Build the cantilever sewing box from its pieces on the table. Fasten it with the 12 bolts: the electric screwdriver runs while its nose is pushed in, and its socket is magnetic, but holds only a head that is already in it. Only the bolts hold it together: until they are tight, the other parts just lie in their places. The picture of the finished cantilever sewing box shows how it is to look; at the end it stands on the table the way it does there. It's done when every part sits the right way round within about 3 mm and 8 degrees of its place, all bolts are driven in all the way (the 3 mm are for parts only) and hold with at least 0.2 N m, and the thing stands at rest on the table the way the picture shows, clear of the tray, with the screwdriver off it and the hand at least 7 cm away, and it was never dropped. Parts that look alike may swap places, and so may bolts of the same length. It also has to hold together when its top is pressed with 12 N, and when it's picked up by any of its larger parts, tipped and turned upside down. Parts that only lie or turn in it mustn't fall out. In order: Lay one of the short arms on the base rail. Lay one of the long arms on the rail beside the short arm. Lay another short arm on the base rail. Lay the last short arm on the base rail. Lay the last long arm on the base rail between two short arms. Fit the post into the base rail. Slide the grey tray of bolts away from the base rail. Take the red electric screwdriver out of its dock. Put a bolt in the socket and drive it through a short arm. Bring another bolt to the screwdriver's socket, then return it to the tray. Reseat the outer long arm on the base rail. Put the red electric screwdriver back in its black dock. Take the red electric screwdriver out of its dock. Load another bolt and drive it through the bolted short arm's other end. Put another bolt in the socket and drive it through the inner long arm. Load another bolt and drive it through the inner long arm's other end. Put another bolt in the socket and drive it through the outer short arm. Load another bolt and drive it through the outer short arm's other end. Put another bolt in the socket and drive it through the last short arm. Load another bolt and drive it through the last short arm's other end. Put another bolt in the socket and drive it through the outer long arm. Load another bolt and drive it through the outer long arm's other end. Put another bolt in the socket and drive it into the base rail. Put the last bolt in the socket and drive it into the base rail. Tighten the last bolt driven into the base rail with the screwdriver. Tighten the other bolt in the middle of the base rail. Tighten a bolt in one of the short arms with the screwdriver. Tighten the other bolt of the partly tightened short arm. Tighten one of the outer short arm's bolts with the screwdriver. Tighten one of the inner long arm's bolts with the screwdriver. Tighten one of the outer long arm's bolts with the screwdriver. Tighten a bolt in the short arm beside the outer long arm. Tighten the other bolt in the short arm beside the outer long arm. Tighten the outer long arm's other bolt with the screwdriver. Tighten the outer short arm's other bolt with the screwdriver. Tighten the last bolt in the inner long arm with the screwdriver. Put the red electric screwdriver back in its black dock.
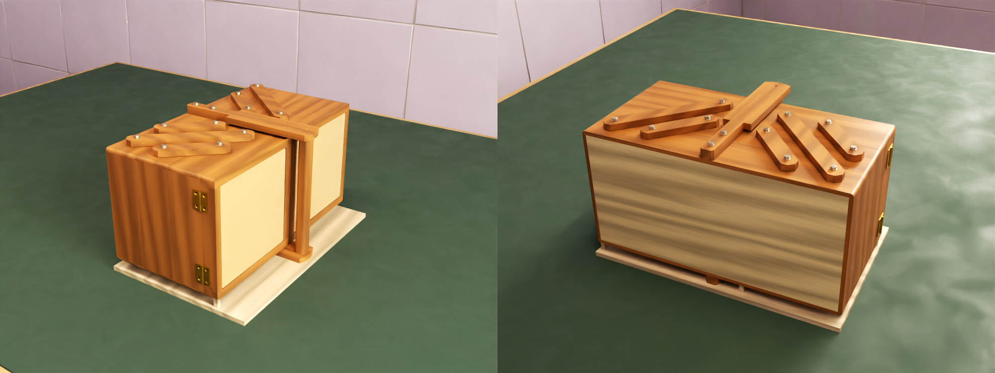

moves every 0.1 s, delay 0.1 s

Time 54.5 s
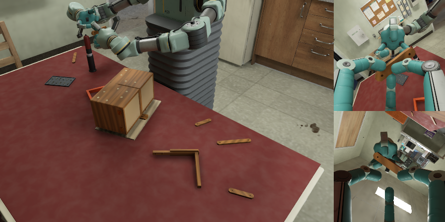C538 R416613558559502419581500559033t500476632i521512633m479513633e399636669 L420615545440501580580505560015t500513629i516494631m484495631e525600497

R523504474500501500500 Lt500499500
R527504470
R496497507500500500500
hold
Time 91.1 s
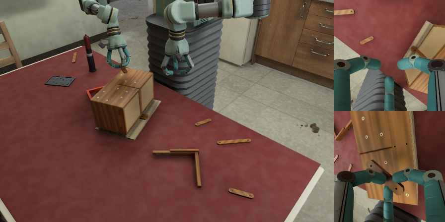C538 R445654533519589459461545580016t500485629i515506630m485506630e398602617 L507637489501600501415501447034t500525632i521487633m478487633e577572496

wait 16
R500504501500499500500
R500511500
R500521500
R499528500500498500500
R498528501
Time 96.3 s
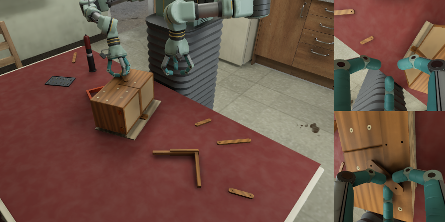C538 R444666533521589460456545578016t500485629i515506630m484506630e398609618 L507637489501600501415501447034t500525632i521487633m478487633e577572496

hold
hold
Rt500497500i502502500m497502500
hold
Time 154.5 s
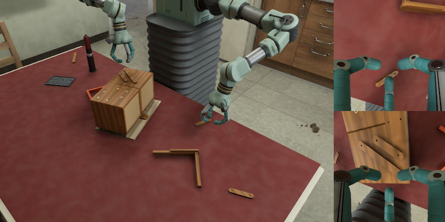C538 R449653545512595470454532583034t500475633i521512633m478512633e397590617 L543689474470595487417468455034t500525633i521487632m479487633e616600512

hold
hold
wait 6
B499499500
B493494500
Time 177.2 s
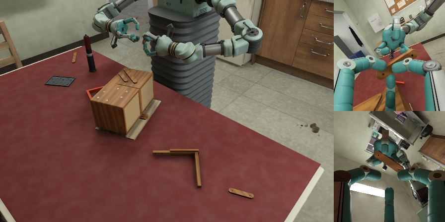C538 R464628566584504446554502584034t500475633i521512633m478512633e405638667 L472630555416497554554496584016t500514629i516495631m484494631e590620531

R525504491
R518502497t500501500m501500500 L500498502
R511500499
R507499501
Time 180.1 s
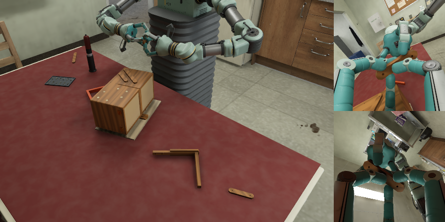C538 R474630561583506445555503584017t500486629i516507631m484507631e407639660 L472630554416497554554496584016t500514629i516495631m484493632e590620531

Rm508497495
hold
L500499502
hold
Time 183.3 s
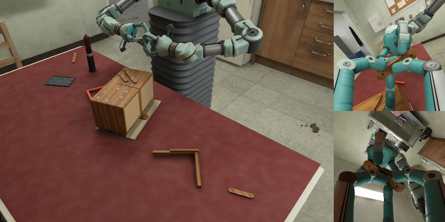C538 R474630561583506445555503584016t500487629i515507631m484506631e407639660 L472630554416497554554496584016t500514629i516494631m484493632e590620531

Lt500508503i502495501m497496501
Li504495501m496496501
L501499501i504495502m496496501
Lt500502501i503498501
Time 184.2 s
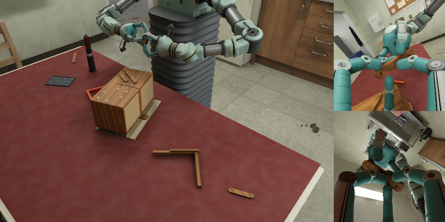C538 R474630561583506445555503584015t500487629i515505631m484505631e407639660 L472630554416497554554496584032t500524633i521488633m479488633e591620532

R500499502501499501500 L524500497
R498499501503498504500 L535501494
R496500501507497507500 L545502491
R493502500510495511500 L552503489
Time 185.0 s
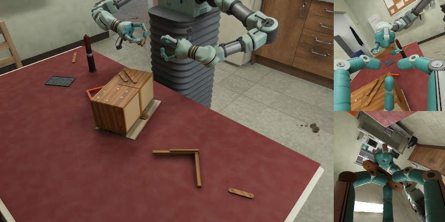C538 R471632560585526454549498587015t500487629i515505631m484505631e403628656 L495632548416497554554496584034t500525633i522487633m478487633e607612537

R482504499518497521500
R480503498518499521500i492499496 L505498501
R478503498517501521500
R476502498516503521500
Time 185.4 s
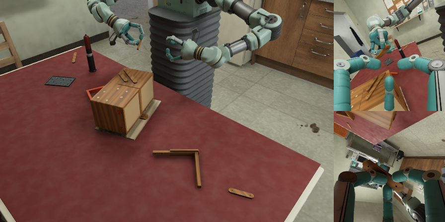C538 R466634560578551464547491588015t500487629i515505631m484505631e401612650 L499632547416497554554496584034t500525633i522487633m478487633e611609539

R475503498516504522500
R473503498515506522500
R473505498515507522500
R470506498514508522500m508499496
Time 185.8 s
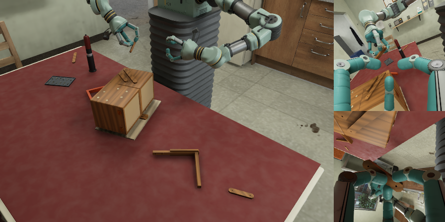C538 R458636559563572471553487584015t500487629i515505631m484505631e401598645 L499632547416497554554496584034t500525633i522487633m478487633e611609539

R470508498513509522500
R469510497512510522500
R469511497511512522500
R469511497510513522500
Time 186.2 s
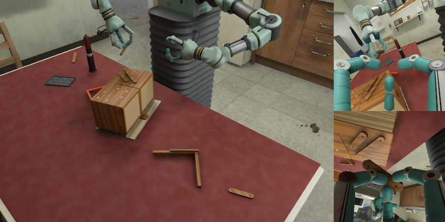C538 R448640558543587477563488577015t500487629i515505631m484505631e404587640 L499632547416497554554496584034t500525633i522487633m478487633e611609539

R469511498509514522500
R469511498508514522500
R469510499507514522500
R469510499505515522500
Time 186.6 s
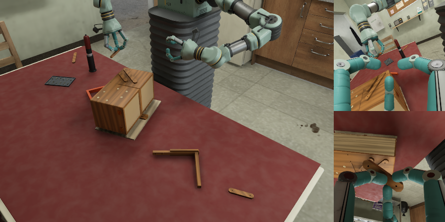C538 R438644557520596482575496566015t500487629i515505631m484505631e407579636 L499632547416497554554496584034t500525633i522487633m478487633e611609539

R469509498504516522500
R469509498503517522500
R468509499502517522500
R469509499501517521500
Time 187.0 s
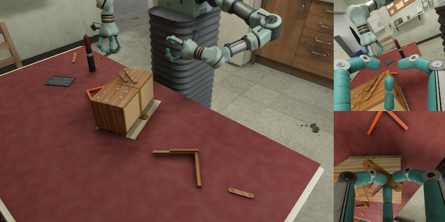C538 R428647556496599486584511553015t500487629i515505631m484505631e412574632 L499632547416497554554496584034t500525633i522487633m478487633e611609539

R470509499500516520500
R475508500500514517500
R481506500500511514500
R487503501
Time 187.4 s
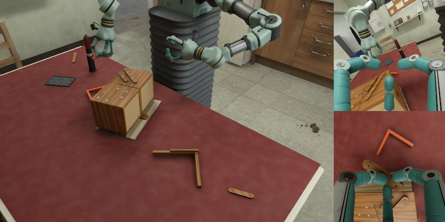C538 R418650556473596490588529538015t500487629i515505631m484505631e417572627 L499632547416497554554496584034t500525633i522487633m478487633e611609539

R493501501500504505500
hold
hold
hold
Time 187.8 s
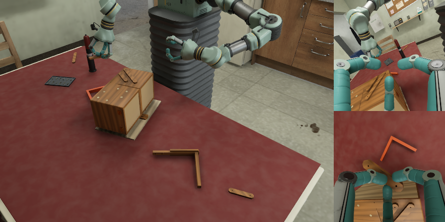C538 R416651556468594491588533535015t500487629i515505631m484505631e418572626 L499632547416497554554496584034t500525633i522487633m478487633e611609539

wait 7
B500501500
B501503500
B502504500
B502505500
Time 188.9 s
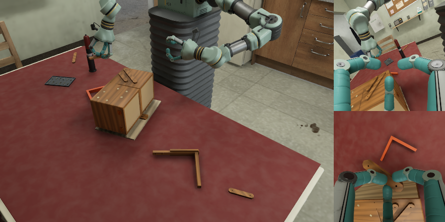C538 R417651556468594491588533535015t500487629i515505631m484505631e418572626 L500632547416497554554496584034t500525633i522487633m478487633e611609539

B502506500
B503507500
B504508500
B504509500
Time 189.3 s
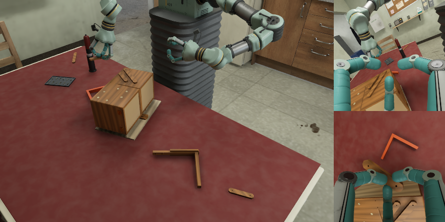C538 R418651553468594491588533535015t500487629i515505631m484505631e419572623 L501632544416497554554496584034t500525633i522487633m478487633e612609537

B504510500
B504510500
B504510501
B504510501
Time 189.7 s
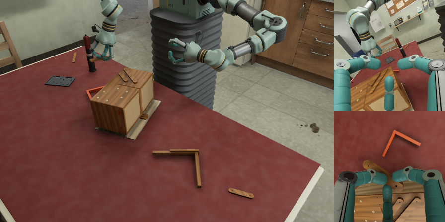C538 R420651549468594491588533535015t500487629i515505631m484505631e421572620 L502632540416497554554496584034t500525633i522487633m478487633e614609533

B504511500
B504511500
B504511500
B504510500
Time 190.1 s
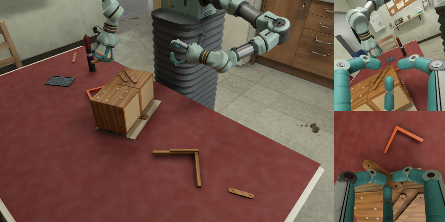C538 R422651545468594491588533535015t500487629i515505631m484505631e423572616 L505632536416497554554496584034t500525633i522487633m478487633e616609529

B504509500
B504508500
B503507500
B502507500
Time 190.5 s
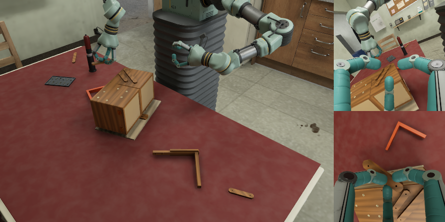C538 R423651541468594491588533535015t500487629i515505631m484505631e424572612 L506632533416497554554496584034t500525633i522487633m478487633e617609525

B502506500
B502505500
hold
B501502500
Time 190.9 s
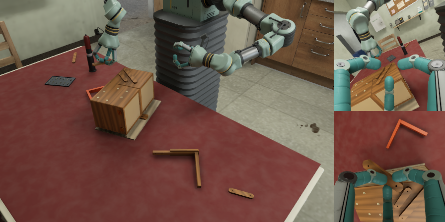C538 R424651539468594491588533535015t500487629i515505631m484505631e425572609 L507632530416497554554496584034t500525633i522487633m478487633e619609523

hold
hold
B500502500
B501503501
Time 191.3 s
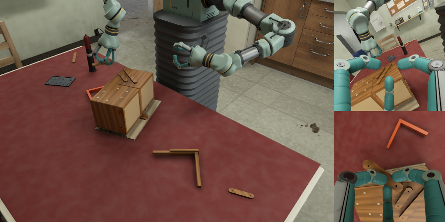C538 R424651539468594491588533535015t500487629i515505631m484505631e425572609 L507632530416497554554496584034t500525633i522487633m478487633e619609522

B502505500
L501499500 B503505500
B503507500
B503508501
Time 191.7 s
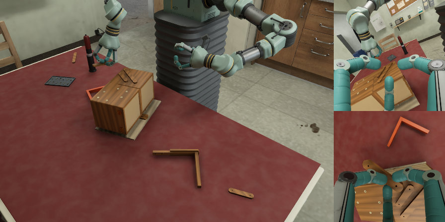C538 R425651537468594491588533535015t500487629i515505631m484505631e426572607 L508632528416497554554496584034t500525633i522487633m478487633e619609521

B503509500
B504509500
B504510500
B504510500
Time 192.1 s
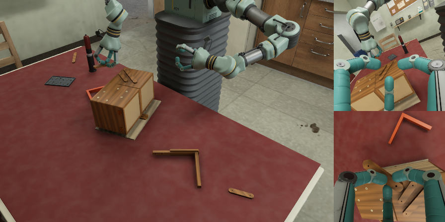C538 R427651533468594491588533535015t500487629i515505631m484505631e428572604 L510632525416497554554496584034t500525633i522487633m478487633e621609517

B504510500
B504510500
B504511500
B504511500
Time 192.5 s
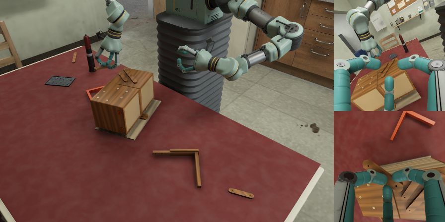C538 R429651529468594491588533535015t500487629i515505631m484505631e430572600 L512632521416497554554496584034t500525633i522487633m478487633e623609514

B504510501
B504510501
B504509500
B504508500
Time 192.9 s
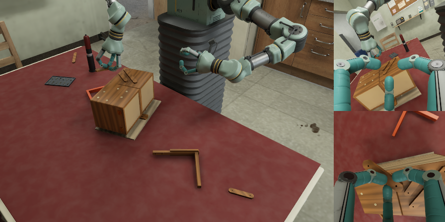C538 R431651525468594491588533536015t500487629i515505631m484505631e431572596 L514632517416497554554496584034t500525633i522487633m478487633e625609510

B503507500
B502506500
B502505500
B501504500
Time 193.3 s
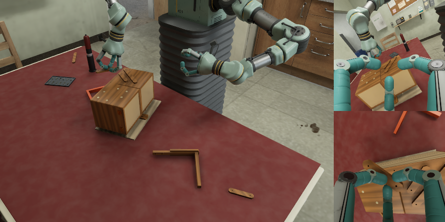C538 R432651522468594491588533536015t500487629i515505631m484505631e433572593 L515632514416497554554496584034t500525633i522487633m478487633e626609507

hold
B500501500
hold
B501501500
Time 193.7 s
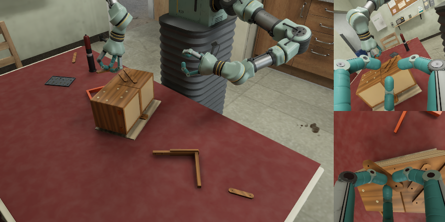C538 R433651522468594491588533536015t500487629i515505631m484505631e433572592 L516632513416497554554496584034t500525633i522487633m478487633e627609506

B502503500
B502504500
B502505500
B502506500
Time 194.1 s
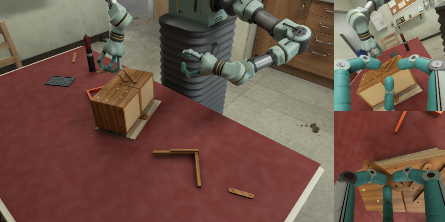C538 R433651520468594491588533536015t500487629i515505631m484505631e434572591 L516632512416497554554496584034t500525633i522487633m478487633e627609505

B503508500
B503509500
B504509500
B504510500
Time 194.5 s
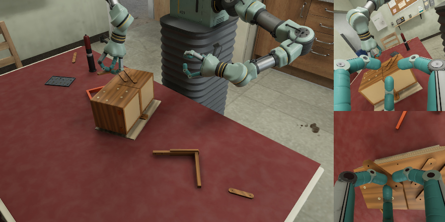C538 R434651517468594491588533536015t500487629i515505631m484505631e435572587 L518632509416497554554496584034t500525633i522487633m478487633e629609501

B504510500
B504511500
B505510500
B505511500
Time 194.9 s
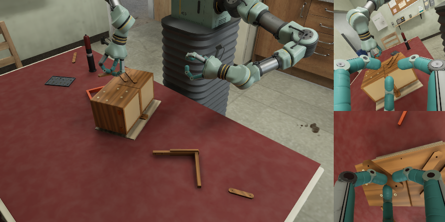C538 R436651513468594491588533536015t500487629i515505631m484505631e437572584 L519632505416497554554496584034t500525633i522487633m478487633e630609498

B504510500
B504510501
B504509501
B503509500
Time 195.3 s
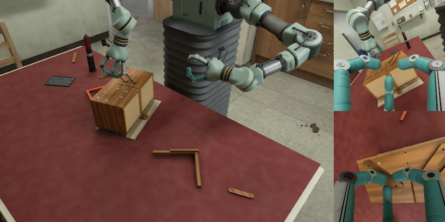C538 R438651509468594491587533536015t500487629i515505631m484505631e439572580 L521632501416497554554496584034t500525633i522487633m478487633e632609494

B503508500
B503507500
B503506500
B502505500
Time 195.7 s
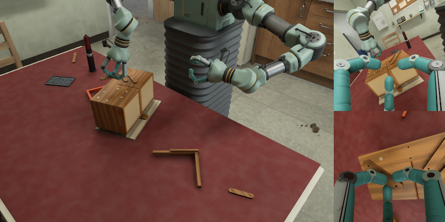C538 R439651506468594491587533536015t500487629i515505631m484505631e440572577 L522632498416497554554496584034t500525633i522487633m478487633e634609491

B501504500
hold
hold
hold
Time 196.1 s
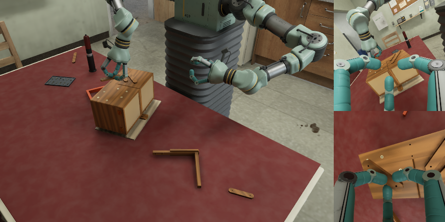C538 R440651505468594491587533536015t500487629i515505631m484505631e441572575 L523632496416497554554496584034t500525633i522487633m478487633e634609489

hold
hold
hold
hold
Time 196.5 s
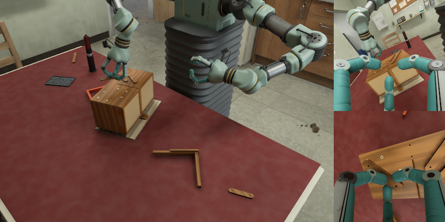C538 R440651505468594491588533536015t500487629i515505631m484505631e441572575 L523632497416497554554496584034t500525633i522487633m478487633e634609489

hold
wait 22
R500499502
R499506502
R497514503
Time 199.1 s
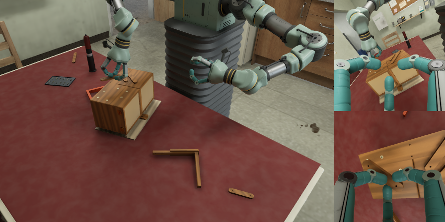C538 R440651505468594491587533536015t500487629i515505631m484505631e441572575 L523632497416497554554496584034t500525633i522487633m478487633e634609489

R495526503500501500500
R493534504
R494535504
R496531504
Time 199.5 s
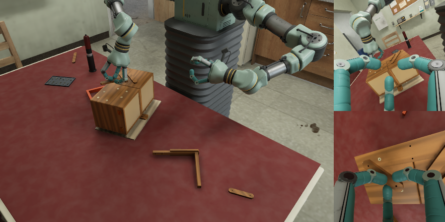C538 R439657505468594491588533535015t500487629i515505631m484505631e440576575 L523632497416497554554496584034t500525633i522487633m478487633e634609489

R498522504
R500514503
hold
hold
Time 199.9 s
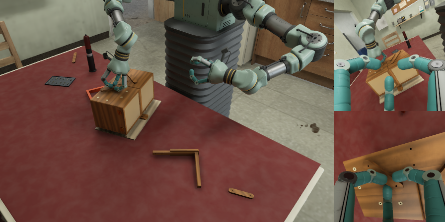C538 R438665506468594491588533535015t500487629i515505631m484505631e439582574 L523632497416497554554496584034t500525633i522487633m478487633e634609489

R500500502
hold
hold
R500499502
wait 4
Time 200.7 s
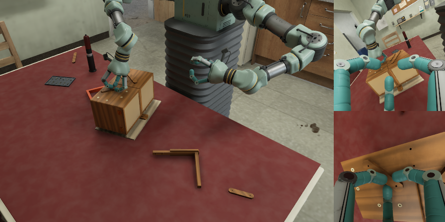C538 R438666506468594491588533535015t500487629i515505631m484505631e439582574 L523632497416497554554496584034t500525633i522487633m478487633e634609489

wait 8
Rt500499500i494500497m506500497
Rt500496502i498502500m502502500
Rt500493503i502505501m498504501
Rt500493503i503505502m497505502
Ri503505501m497505502
Ri502502501
